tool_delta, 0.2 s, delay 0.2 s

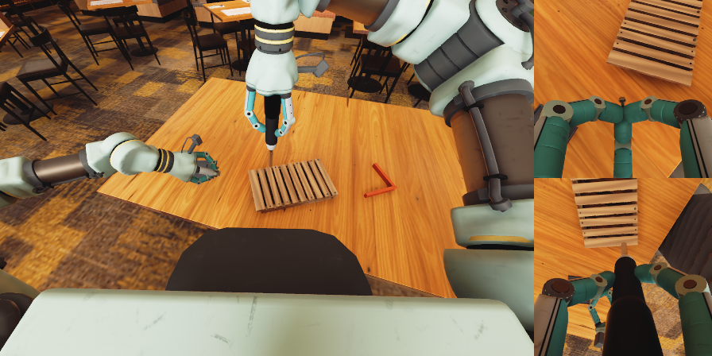R 8 257 331, -2 100 -2, -36 -2 -93, 22, tips 0 -17 146, 23 9 146, -13 9 146. L -164 461 357, 62 71 34, 73 -37 -57, 0, tips 0 8 132, 6 -4 132, -7 -4 132. Base. Camera 598, 0 81 59, 100 0 0

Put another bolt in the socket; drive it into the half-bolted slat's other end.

R434497474501500478485t502517492i470486482m523489485 L535527495460538510500t500497498i496503497m503502497 B500500500
